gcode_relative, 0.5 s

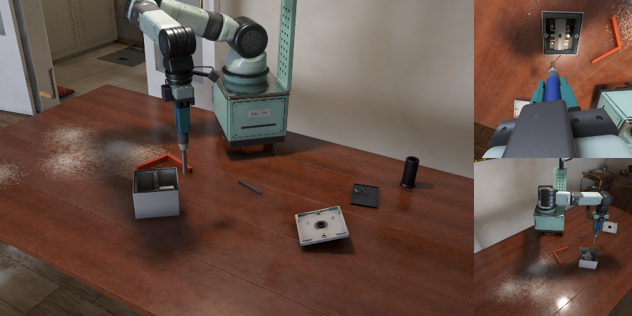R 276 358 267, -1 0 -100, 12 -99 0, 30. Camera 419 1519 820, -21 -85 -49, -97 24 1

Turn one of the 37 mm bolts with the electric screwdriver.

G91 G1 X83.8 Y-5.2 Z-42.9 A-0.1 B0.0 C-10.2 S0.4
